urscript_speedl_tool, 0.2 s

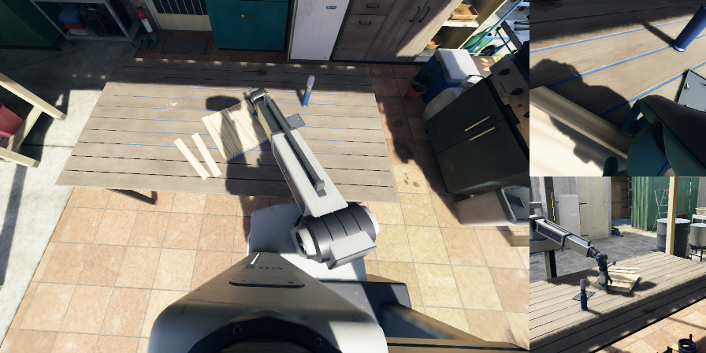R -46 868 724, -50 87 0, 77 44 46, 22, tips 16 19 107, 17 78 105, 7 33 73, -8 29 67, -18 31 59. Base. Camera 884, 0 93 36, 100 0 0

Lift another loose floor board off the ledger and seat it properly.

speedl(in_tool([-0.005, 0.003, 0.006, -0.51, -0.17, -0.14]), a=5)
rq_move(188)
set_thumb([0.000, 0.000, 0.000])
set_index([0.000, 0.000, 0.000])
set_middle([0.000, 0.005, 0.020])
set_ring([-0.005, 0.005, 0.037])
set_little([0.003, 0.000, 0.029])
set_base([0.000, 0.000, 0.00])
